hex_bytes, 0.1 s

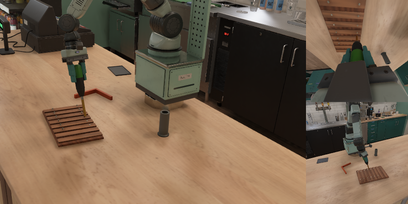R -275 550 1411, 18 96 -22, 77 0 64, 36. Camera 736, 2 41 91, 100 -6 0

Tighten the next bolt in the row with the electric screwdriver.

7C88077EA7FD8DA7FDB8A
